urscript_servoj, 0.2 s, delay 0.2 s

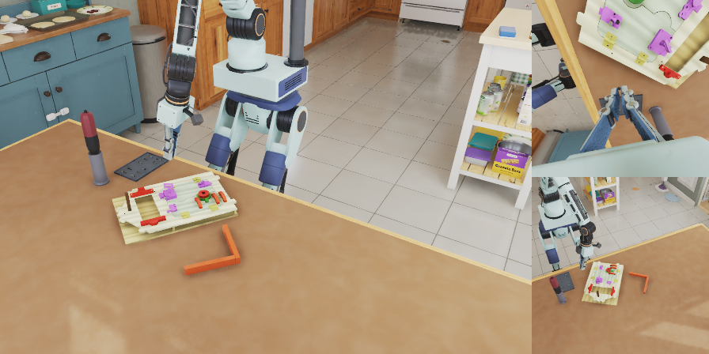R joints -7 37 9 107 -31 44 -61, 498 44 99, 2 -27 -96, 98 17 -3, 6. Torso joints 347. Base. Camera 1338 923 773, -71 -46 -54, -54 84 0
servoj([-0.1299, 0.6481, 0.1590, 1.8649, -0.5445, 0.7642, -1.0647])
rq_move(243)
set_torso([0.347])
set_base([0.000, 0.000, 0.0000])

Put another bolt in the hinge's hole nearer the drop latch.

servoj([0.1143, 0.6584, 0.3670, 1.8638, -0.3175, 0.6878, -1.3405])
